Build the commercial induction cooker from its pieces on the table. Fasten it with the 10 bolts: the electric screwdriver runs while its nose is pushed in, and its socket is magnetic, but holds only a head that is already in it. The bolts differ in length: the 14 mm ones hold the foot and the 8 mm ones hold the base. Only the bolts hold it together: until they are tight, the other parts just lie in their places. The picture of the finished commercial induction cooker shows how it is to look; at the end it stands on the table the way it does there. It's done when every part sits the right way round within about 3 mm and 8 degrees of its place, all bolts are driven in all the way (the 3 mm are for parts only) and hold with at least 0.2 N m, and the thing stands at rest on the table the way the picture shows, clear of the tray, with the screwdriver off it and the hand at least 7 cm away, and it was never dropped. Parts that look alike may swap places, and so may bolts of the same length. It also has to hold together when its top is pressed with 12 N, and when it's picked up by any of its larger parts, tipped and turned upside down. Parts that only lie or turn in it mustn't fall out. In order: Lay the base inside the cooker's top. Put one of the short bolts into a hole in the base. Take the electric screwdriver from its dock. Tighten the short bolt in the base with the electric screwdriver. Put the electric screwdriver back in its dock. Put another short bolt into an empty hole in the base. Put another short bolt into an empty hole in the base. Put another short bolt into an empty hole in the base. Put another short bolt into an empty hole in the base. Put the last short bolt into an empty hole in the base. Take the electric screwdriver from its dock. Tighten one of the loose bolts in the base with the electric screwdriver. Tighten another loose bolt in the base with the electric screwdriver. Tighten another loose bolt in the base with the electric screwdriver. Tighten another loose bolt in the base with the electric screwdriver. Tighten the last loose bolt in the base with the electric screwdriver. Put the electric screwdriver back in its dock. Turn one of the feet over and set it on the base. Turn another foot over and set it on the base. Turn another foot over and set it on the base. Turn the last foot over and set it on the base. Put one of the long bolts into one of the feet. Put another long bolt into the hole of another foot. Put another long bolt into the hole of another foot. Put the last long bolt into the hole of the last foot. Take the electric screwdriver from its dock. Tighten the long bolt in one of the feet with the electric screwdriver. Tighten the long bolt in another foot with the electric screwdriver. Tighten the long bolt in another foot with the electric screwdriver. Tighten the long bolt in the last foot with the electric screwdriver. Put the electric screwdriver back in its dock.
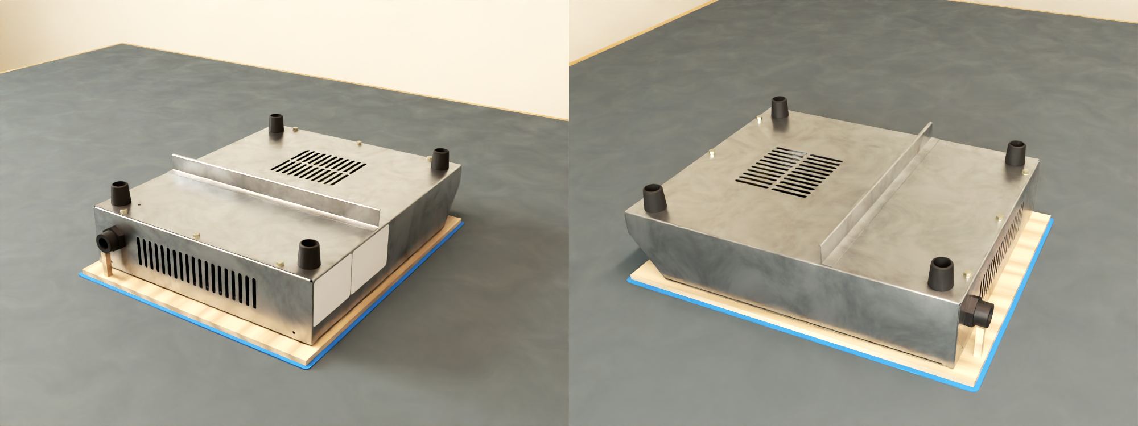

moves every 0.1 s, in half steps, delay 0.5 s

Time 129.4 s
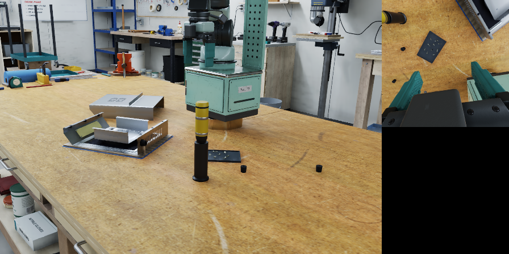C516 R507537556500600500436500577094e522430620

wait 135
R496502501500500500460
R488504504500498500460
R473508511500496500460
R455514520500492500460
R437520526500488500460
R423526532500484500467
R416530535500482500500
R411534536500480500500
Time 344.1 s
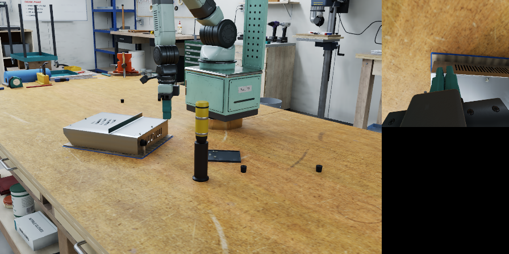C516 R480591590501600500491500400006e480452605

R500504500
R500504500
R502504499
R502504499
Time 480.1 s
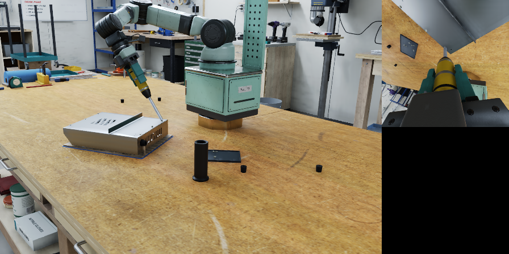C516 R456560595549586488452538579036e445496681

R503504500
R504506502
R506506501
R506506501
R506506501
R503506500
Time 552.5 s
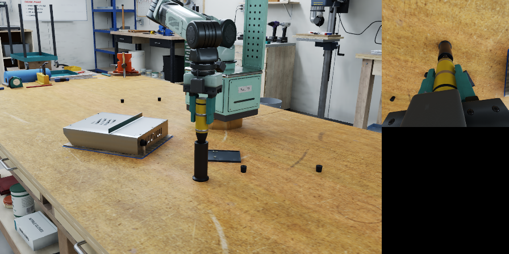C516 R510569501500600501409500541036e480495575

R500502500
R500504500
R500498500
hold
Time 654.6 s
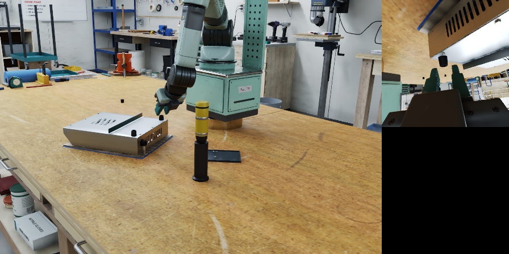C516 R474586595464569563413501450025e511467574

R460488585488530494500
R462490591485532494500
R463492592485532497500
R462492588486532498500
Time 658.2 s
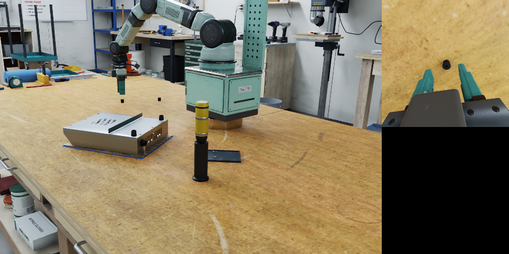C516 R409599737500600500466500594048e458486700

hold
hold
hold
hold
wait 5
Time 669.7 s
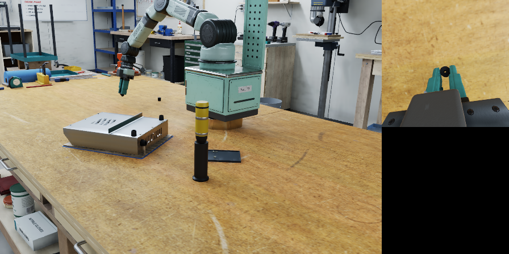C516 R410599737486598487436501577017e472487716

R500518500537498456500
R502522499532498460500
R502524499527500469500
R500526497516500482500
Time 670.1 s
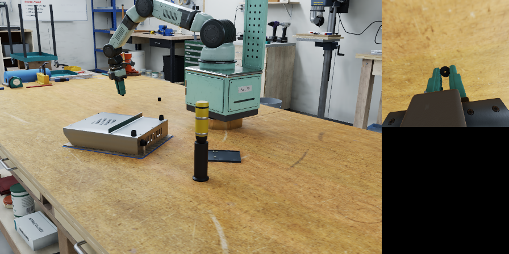C516 R410600738522596517436500577017e450493691

R500524500508500491500
R501516502
hold
hold
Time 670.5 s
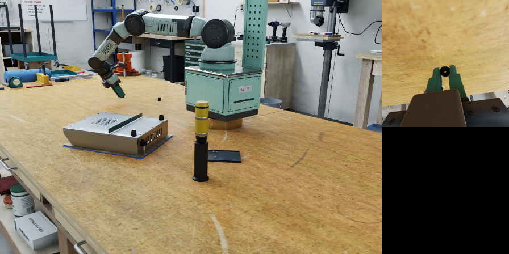C516 R410603737544582536436500577017e443507682

hold
hold
hold
hold
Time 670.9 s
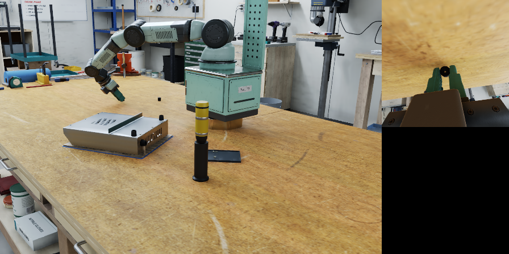C516 R410607737549577541436500577017e442519679

R500504500
R498508501
R498510501
R500508500
hold
R500504500
hold
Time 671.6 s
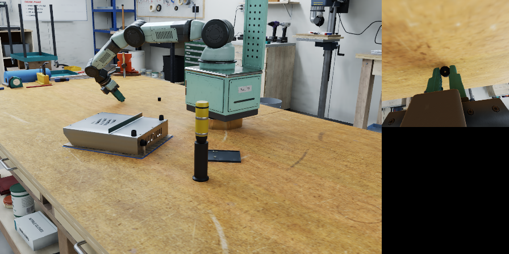C516 R410608737549577541436500577017e442519679

R500500500
hold
hold
hold
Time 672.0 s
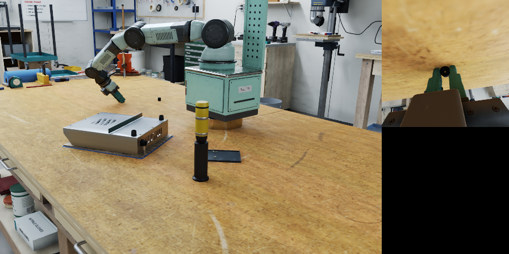C516 R410609737549577541436500577017e442521680

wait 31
R500500500500500500514
R500500500500500500511
hold
hold
hold
R500496500
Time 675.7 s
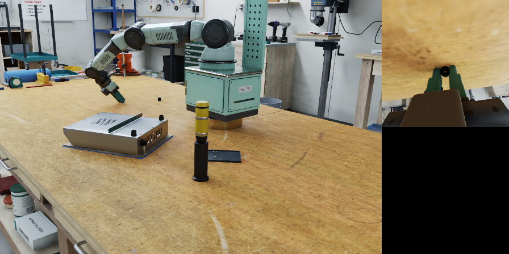C516 R410609737549577541436500577017e442521680

R500490500
R500478500
R500464500498500501500
R500458503489500511500
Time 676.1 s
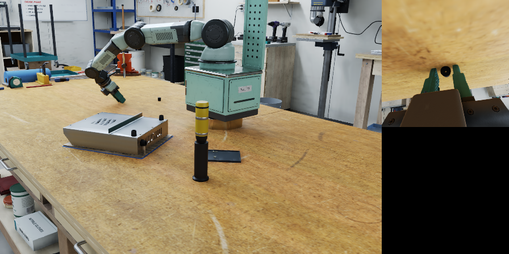C516 R410609737549577541436500577028e442521680

R502460503477500526500
R505466503467500539500
R502476499463500544500
R499486498463500544500
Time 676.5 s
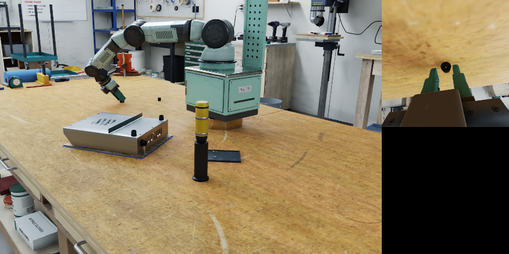C516 R410606737549577541436500577028e442519679

R500490500463500544500
R500492500463500544500
R501494502462502545500
R500496500462502545500
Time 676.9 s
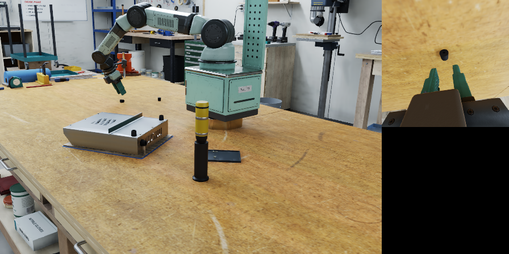C516 R411598738532591526436500577028e445499684

R500500500463500544500
R500502500463500544500
R501504502463500544500
R501508502463500544500
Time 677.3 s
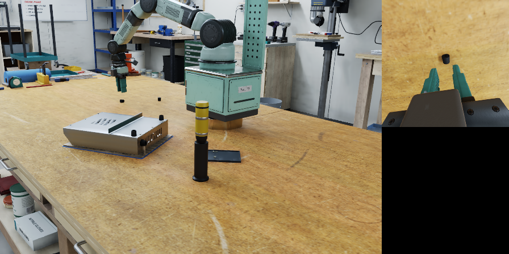C516 R410596738502600501436500577028e458485700

R501514502465500543500
R501520502468500537500
R501524502475500530500
R500524500483500521500
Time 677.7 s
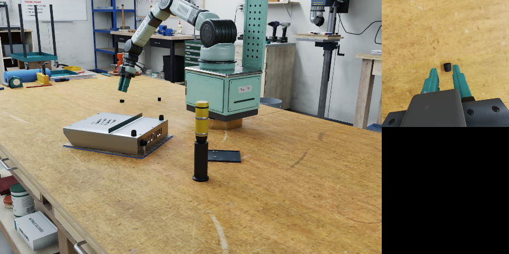C516 R410596738471593476436500577028e477486719

R499524498490500510500
R499518498
hold
hold
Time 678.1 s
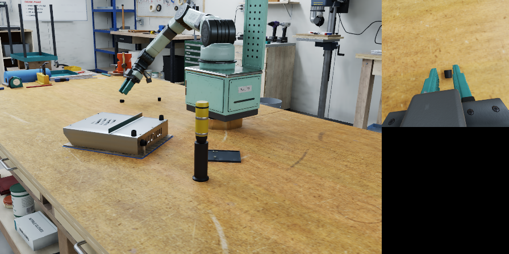C516 R410599738448573457436500577028e496501734

hold
hold
hold
hold
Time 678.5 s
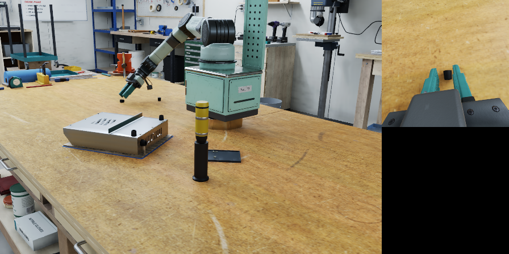C516 R410603738443567452436500577028e500512737

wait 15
R501504502
R500512503
R500520503
R498522501
R501518502
R501514502
R501510502
R500506500
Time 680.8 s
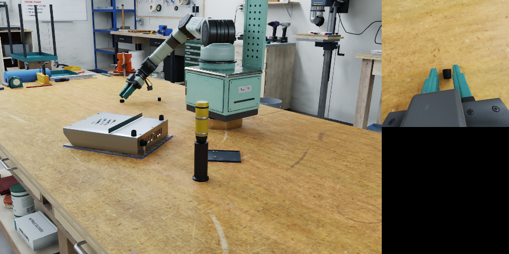C516 R410605738443567452436500577028e500513737

hold
R500502500500500500472
R500500500
hold
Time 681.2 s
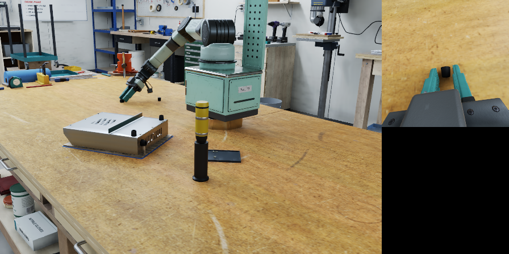C516 R410608738443567452436500577028e499516736

hold
hold
hold
hold
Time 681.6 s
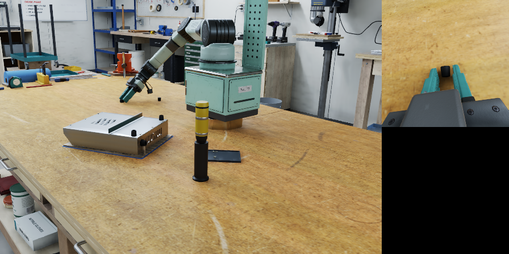C516 R410609738443567452436500577022e499517736

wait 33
R499494498
R500484497
R501466494500502500500
R500452487499504496500
R499444460498510484500
R501446433495518474500
R500456419494524467500
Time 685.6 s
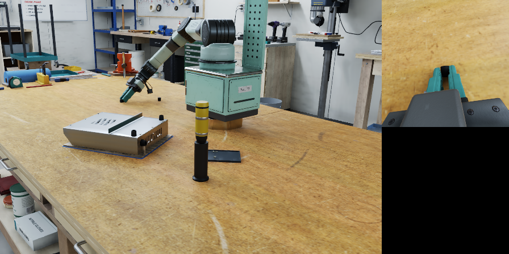C516 R410608738443567452436500577016e499517736

R499468417493526462500
R498474413492526461500
R499478414492528461500
R498482416492528461500
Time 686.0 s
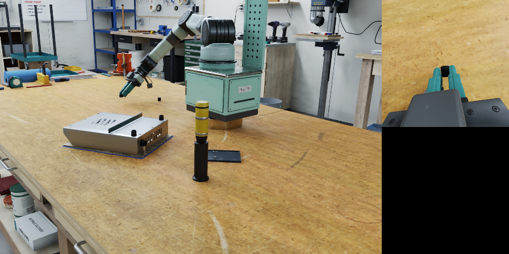C516 R410600735444569454439504579016e500506736

R498486416494528459500
R502488418494528459500
R502490418494528459500
R502492418492528461500
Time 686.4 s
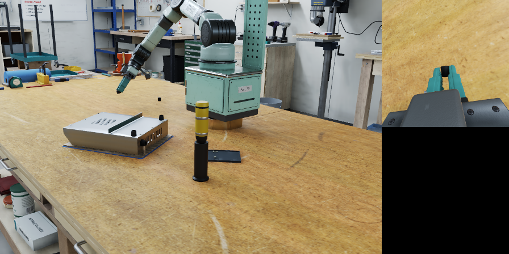C516 R410592717456580460458521588016e490485726

R502492412492528461500
R501492410494528459500
R500494409492528458500
R501494413491528459500
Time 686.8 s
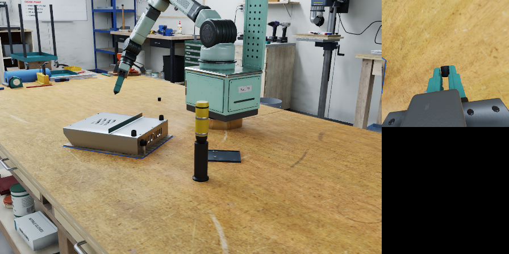C516 R410589699472589463485534593016e475472709

R502496415492530461500
R501496413494530459500
R499498412492530458500
R499500412491528459500
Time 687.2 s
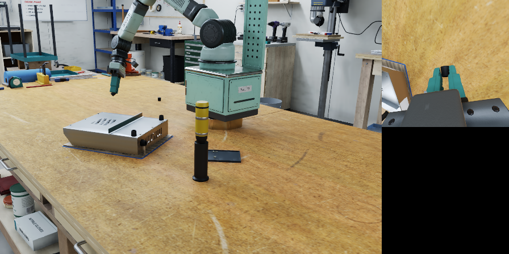C516 R411587682491592462515539591016e463467690

R499500412492528461500
R501500410494530459500
R502500412494530459500
R502502418490528462500
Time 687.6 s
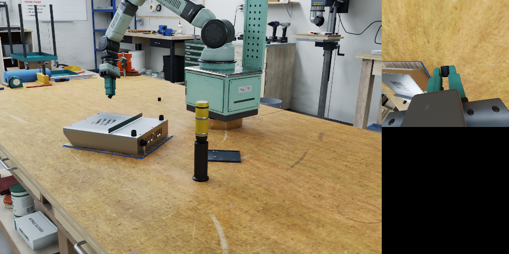C516 R411586664509590457544535583016e454469676

R501504420492526463500
R501506433495522471500
R501508443496516478500
R500508462496510485500
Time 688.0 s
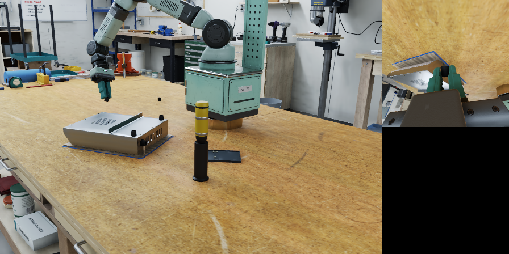C516 R411586645525583449569522569016e448475666

R500508480498506494500
hold
R500502497500502500500
hold
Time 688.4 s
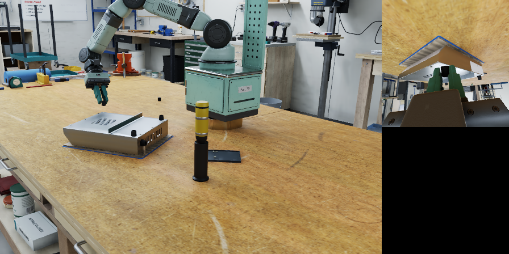C516 R411586629535572440584505554016e444482659

hold
hold
hold
hold
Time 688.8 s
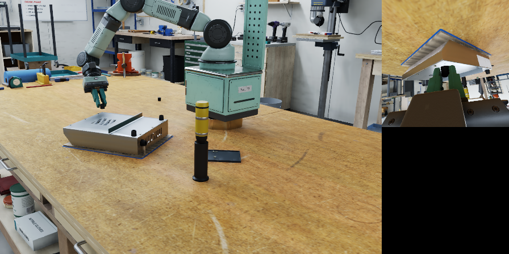C516 R411588624536569437587500550016e443485658

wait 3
R500500497
R504502492
R507506487
R509508483
R511510481
R509508483
R506506488
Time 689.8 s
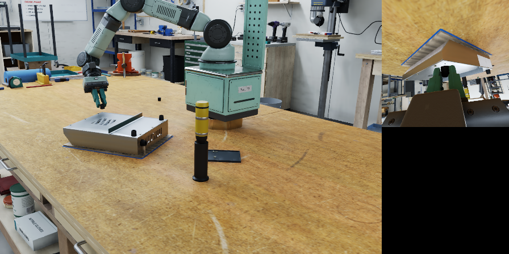C516 R411588623536569437587500549016e443485658

R502502493
hold
hold
hold
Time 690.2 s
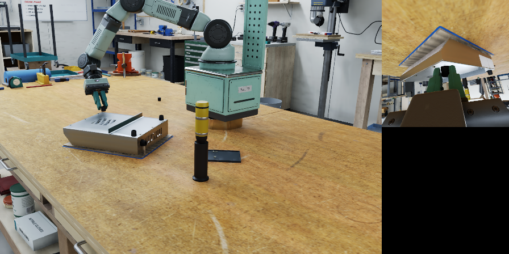C516 R413590619536569437587500550016e442485656

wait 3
R502502499
hold
R502504499
R500504500
hold
R499502498
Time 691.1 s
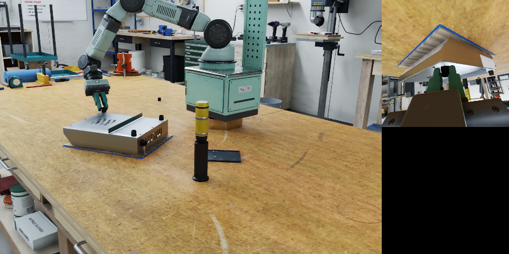C516 R414590618536569437587500550016e442485655

hold
R500502500
hold
R500502500
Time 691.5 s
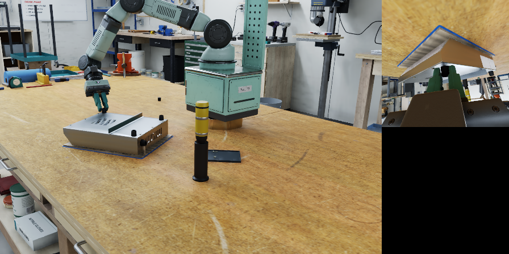C516 R414591618536569437587500550016e442486655

hold
R500500500
hold
hold
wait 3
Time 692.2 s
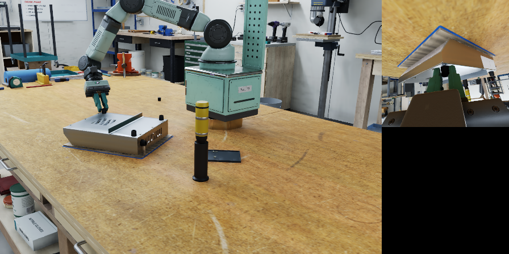C516 R414591618536569437587500550016e442486655

hold
hold
R500500500500500500515
R500500500500500500509
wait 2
R500498500
R500492500
R498484501
R500474503
R501472502
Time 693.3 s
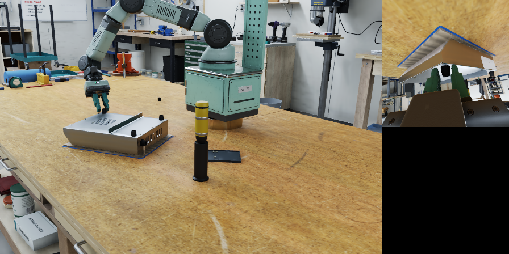C516 R414591618536569437587500550025e442486655

R501482502
R500494500
hold
hold
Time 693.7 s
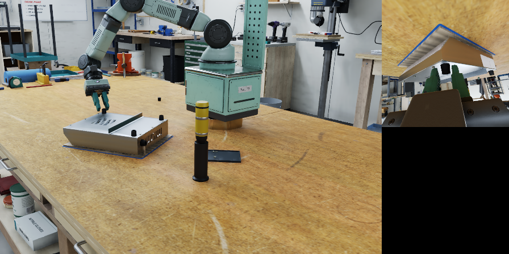C516 R414590618536569437587500550025e443485655

hold
hold
hold
hold
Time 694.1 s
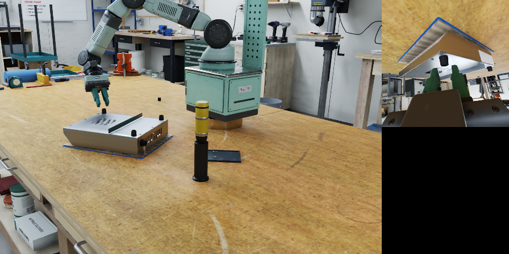C516 R414586618536569437587500550025e444482655

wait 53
R500500500500500500523
R502496506500498500500
R506494518501496502500
R514492540504494505500
R520494565505488509500
R525494584507484512500
R529498596508480514500
R530498601510478515500
R533502604511476517500
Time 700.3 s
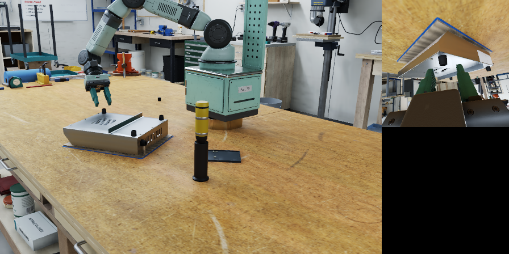C516 R414585620537569438586500551047e444481656

R533500604511476517500
R532500602511478517500
R532498602511478517500
R533498604511476517500
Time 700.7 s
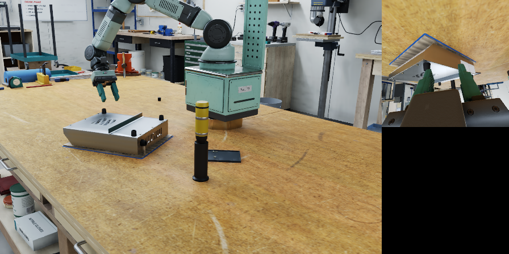C516 R419584636537575445580505559048e447476661

R534500603511476514500
R533502601510478515500
R534504598511478517500
R534504603511476517500
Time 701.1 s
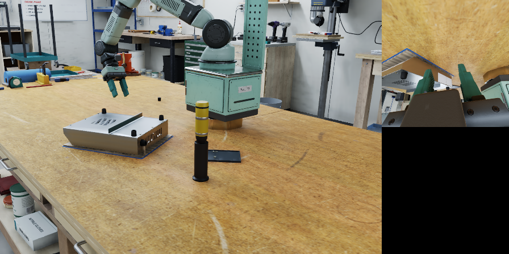C516 R427584660534584458567510574048e453468669

R534506598511476517500
R535508600511478517500
R534510603511478517500
R535510607511478517500
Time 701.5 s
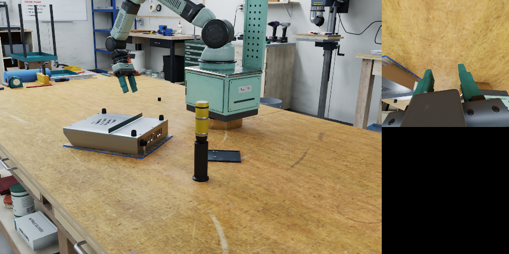C516 R433584679531589468554511583048e456465675

R534512603511478517500
R534514603511478517500
R534518598510478515500
R534520603512478516500
